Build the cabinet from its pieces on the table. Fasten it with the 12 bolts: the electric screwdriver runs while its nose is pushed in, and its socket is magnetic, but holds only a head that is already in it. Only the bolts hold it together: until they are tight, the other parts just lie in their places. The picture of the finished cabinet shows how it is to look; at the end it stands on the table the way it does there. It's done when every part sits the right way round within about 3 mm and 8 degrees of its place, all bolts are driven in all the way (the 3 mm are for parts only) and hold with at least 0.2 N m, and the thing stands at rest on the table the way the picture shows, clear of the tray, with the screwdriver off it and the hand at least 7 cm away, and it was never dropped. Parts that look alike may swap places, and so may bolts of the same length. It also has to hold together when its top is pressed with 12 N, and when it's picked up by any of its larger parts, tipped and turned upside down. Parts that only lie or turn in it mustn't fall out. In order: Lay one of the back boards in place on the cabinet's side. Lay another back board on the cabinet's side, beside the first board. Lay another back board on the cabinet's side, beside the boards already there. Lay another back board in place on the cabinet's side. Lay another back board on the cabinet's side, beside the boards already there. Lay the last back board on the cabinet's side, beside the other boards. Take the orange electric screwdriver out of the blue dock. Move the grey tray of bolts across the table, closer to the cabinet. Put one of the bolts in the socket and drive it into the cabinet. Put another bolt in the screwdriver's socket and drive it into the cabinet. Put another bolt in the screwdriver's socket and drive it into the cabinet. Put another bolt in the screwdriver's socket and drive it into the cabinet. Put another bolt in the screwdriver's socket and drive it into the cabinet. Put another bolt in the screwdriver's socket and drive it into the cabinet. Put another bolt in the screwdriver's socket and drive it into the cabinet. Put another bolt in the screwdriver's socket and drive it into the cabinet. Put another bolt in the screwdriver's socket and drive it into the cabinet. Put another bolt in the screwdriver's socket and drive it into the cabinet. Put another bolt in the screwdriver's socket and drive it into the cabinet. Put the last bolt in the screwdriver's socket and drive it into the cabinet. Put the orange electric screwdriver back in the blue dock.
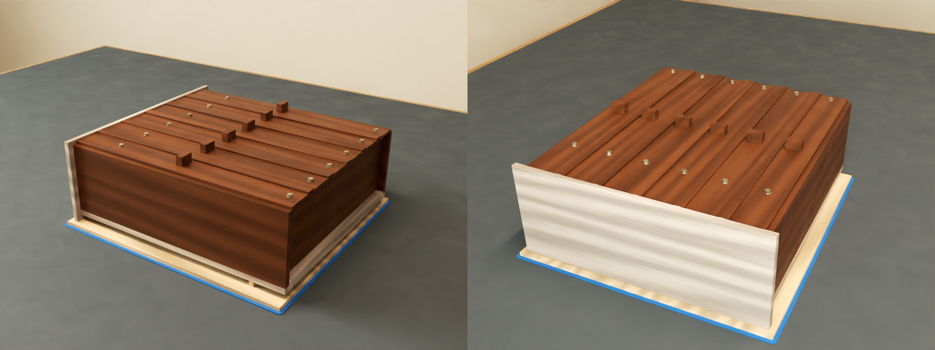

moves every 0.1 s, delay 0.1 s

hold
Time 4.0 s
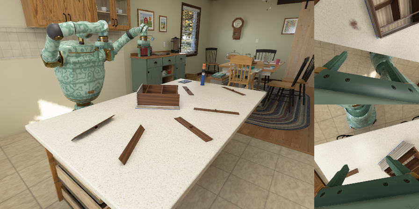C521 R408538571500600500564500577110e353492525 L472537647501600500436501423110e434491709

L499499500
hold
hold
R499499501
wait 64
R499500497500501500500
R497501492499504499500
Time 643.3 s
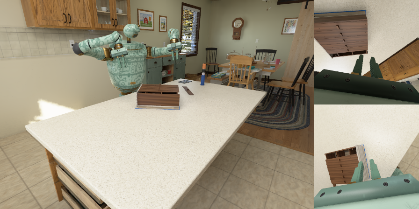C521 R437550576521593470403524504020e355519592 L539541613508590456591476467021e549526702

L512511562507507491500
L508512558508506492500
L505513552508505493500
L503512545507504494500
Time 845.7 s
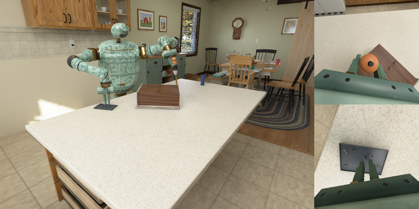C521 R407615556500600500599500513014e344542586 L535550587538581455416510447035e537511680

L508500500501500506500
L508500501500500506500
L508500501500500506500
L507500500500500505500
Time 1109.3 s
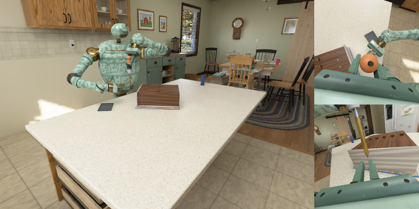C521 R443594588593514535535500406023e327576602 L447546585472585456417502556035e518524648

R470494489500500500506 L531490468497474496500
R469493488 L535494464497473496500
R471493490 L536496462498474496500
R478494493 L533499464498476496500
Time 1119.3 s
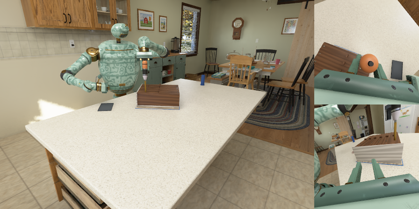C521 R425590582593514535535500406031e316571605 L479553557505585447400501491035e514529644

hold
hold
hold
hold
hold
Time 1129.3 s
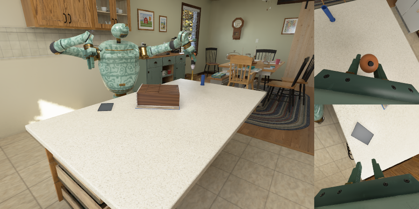C521 R383551564513593465575468443031e308518601 L580544628549585516531500405035e540515688

L504498504
L500498501500499500500
hold
hold
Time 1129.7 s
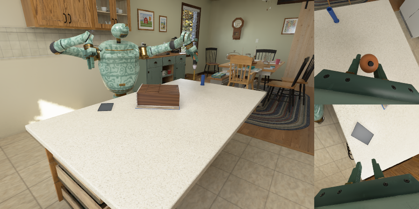C521 R383551564513593465575468443031e308518601 L582545629549585519535501406035e540515688

B499501501
B496505505
B490511512
B483518519
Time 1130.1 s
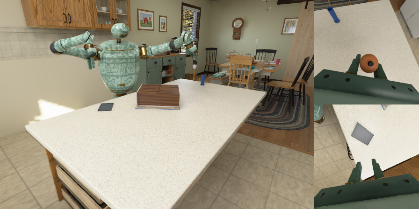C521 R385551565514593465576468444031e311518603 L583544632549585520536501407035e542515693

B477525525
B472530531
B468533535
B466536537
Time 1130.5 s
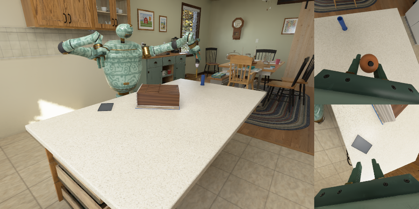C521 R404551579517593467580468450031e328518610 L596545662547585524544501410035e550515721

B466536537
B467535537
R499500500 B470532534
B473529530
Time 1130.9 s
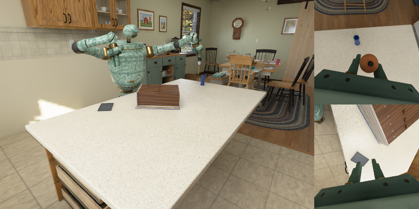C521 R427550600520593468585468459031e348518622 L609545704544585528553501415035e556515756

B478524525
B484517518
B491510510
hold
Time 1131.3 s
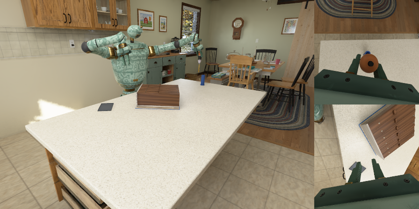C521 R440550613522593470588468465031e358518628 L614545729542585531559501419035e558515774

hold
hold
hold
hold
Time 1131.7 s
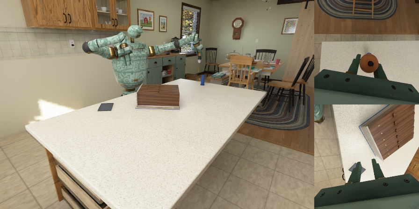C521 R441551613522593470588468465031e358518628 L614545729542585532559501419035e558515774

hold
hold
hold
hold
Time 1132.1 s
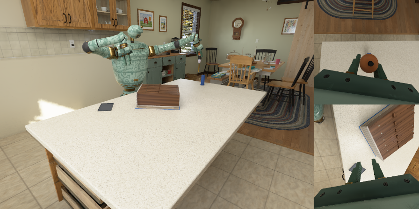C521 R440551613522593470588468465031e358518628 L614545729542585531559501419035e558515774

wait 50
L500498500
L505498500
L511499500
L518500499
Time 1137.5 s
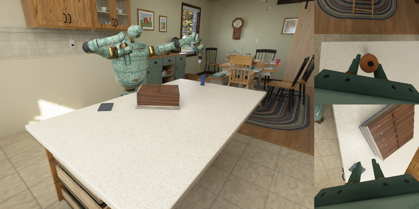C521 R440551613522593470588468465031e358518628 L617545729542585531559501419035e558515772

L523501499500501499500
L523503499
L519505500500501499500
L511509501
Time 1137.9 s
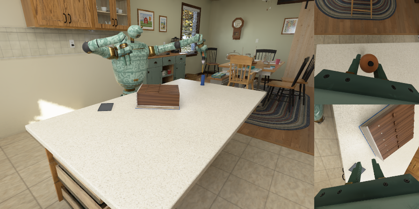C521 R440551613522593470588468465031e358518628 L627547728542585531559501419035e558517766

L504512501
L501514501
L499517501
L498521501
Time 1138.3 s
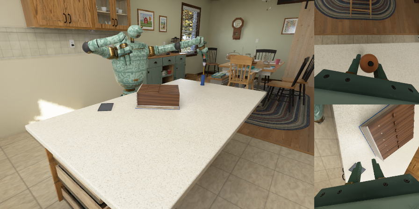C521 R440551613522593470588468465031e358518628 L628554729543585531558501419035e559520767

L499526501
L499530501
L499532500
L500530501
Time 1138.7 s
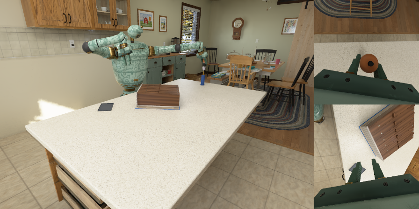C521 R440551613522593470588468465031e358518628 L628567729543585531558501419035e560526769

L501525501
L500519500
L498514499
L498509500
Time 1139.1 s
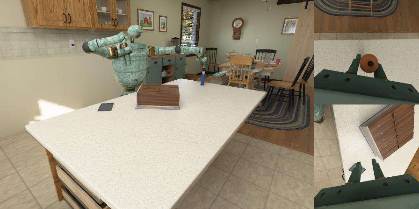C521 R440551613522593470588468465031e358518628 L628577729543585531558501419035e560530769

L498505500
L498503500
hold
hold
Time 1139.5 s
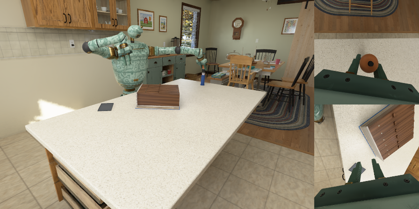C521 R441551613522593470588468465031e358518628 L628579729543585532558501419035e560530769

hold
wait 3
L499499499499500500535
hold
hold
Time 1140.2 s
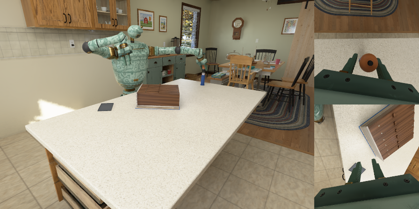C521 R440551613522593470588467465031e358518628 L628579728543585531558500419070e560530769

L500500501
L500497501
L499491501
L499481501
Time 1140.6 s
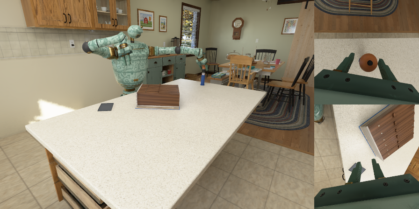C521 R440551613522593470588468465031e358518628 L628577728543585531558500419070e560530770

L500472501
L500463501
L498458501e498481496
L498457500
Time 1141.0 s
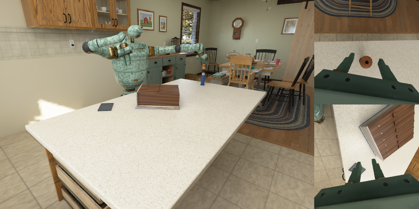C521 R440551613522593470588468465031e358518628 L628563729543585531558500419070e560524769

L499459500
L500468500
L500478500
L500487501
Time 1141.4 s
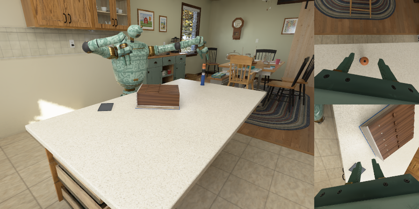C521 R440551613522593470588468465031e358518629 L627549728543585531558500419070e559518766

hold
hold
hold
hold
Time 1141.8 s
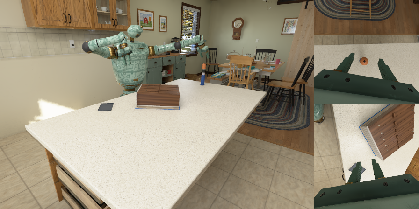C521 R440551613522593470588468465031e358517629 L627548728543585531558500419070e558518766

hold
hold
hold
hold
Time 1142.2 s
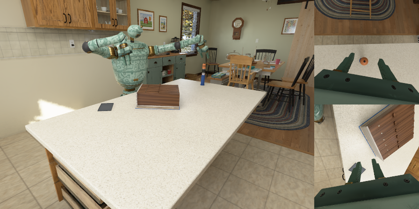C521 R440551613522593470588468465031e358517629 L627548729543585531558500419070e558518766

hold
hold
hold
hold
